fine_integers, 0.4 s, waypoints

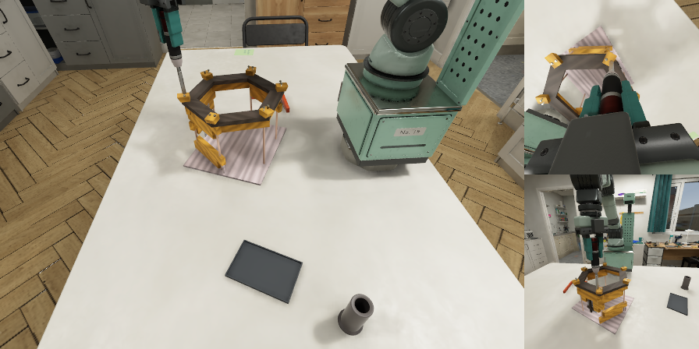R 565 -44 350, 0 0 -100, 73 -69 0, 30. Camera 395 648 584, -4 -70 -72, -100 7 -1
56473,-4444,35023,-28846,-12402,-24,2978

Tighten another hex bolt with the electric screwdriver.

56473,-4457,35424,-28683,-12580,-84,0
